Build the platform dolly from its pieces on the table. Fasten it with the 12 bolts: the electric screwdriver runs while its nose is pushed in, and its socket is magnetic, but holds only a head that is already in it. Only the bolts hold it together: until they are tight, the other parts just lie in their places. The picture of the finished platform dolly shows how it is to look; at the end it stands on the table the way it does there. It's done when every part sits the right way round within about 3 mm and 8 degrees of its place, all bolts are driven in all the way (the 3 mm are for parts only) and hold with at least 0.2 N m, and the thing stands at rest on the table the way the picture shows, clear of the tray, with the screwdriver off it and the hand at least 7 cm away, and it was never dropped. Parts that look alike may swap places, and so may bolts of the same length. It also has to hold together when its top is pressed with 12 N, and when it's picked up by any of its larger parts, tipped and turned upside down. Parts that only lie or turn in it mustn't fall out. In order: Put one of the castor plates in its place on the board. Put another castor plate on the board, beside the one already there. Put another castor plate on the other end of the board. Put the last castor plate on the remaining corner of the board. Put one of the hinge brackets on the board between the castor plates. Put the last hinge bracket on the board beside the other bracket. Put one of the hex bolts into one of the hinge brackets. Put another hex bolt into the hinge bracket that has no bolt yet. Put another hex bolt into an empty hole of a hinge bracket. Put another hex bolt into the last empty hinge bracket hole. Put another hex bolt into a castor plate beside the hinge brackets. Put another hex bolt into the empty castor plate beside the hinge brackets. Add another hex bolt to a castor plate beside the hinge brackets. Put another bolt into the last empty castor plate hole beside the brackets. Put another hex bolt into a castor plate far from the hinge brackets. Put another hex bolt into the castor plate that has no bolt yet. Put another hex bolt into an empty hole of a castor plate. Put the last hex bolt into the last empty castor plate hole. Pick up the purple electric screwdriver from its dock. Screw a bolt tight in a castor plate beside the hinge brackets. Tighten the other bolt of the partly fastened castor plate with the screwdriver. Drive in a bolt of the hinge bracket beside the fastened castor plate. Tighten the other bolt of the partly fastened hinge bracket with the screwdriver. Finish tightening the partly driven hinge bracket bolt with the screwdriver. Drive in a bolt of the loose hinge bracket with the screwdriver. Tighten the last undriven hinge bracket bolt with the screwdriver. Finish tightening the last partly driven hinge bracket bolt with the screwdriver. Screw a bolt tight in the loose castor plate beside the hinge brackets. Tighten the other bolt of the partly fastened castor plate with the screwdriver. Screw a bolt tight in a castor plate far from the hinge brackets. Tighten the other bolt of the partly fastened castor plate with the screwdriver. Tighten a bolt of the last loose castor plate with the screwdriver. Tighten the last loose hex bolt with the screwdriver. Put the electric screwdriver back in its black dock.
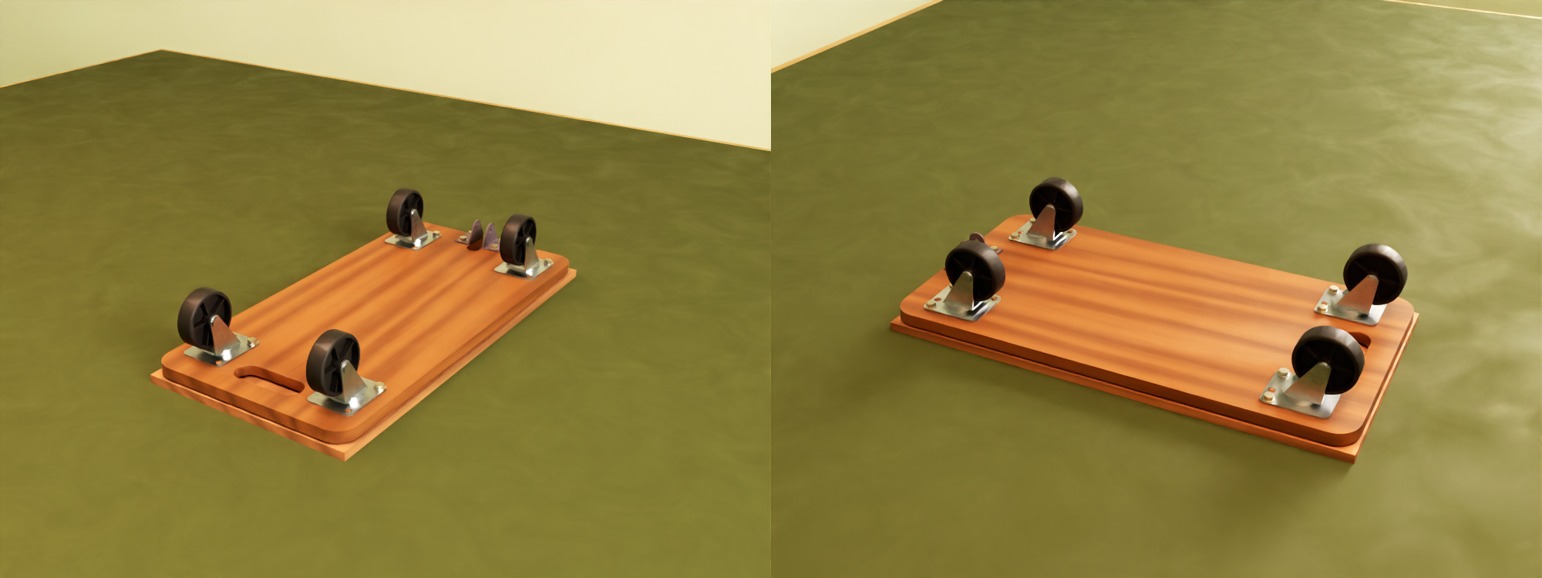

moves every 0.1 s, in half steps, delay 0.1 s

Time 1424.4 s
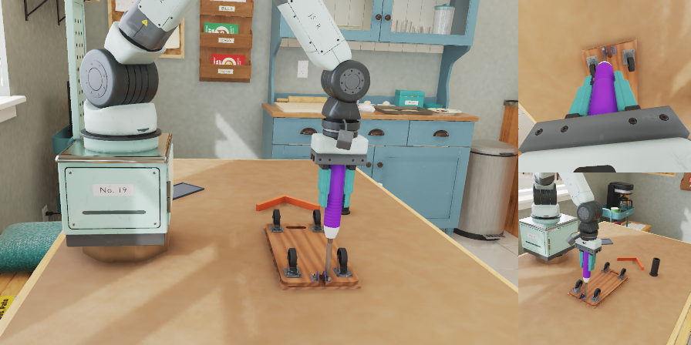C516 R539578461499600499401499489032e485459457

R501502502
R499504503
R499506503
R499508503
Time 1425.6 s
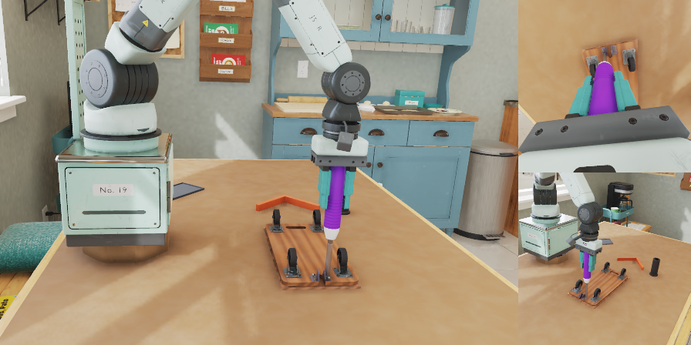C516 R539579461499600499401499489032e486460458

hold
hold
hold
R499502498
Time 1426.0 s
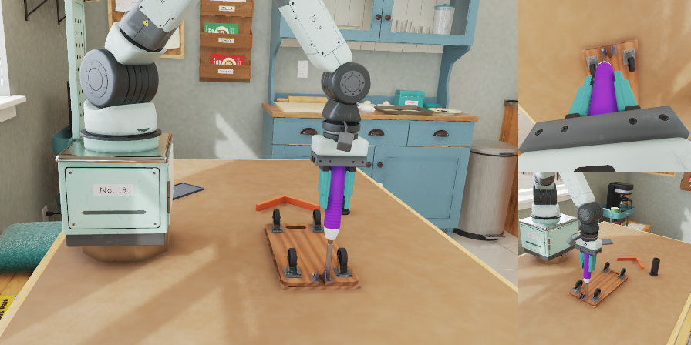C516 R539579461499600499401499489032e486460458

hold
R499500498
hold
R500500500
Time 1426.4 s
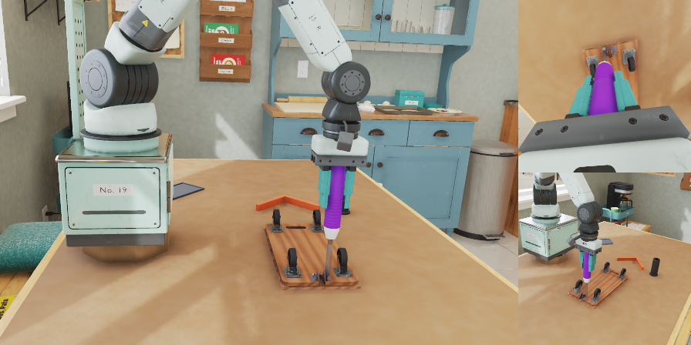C516 R539579461499600499401499489032e485459457

hold
hold
hold
hold
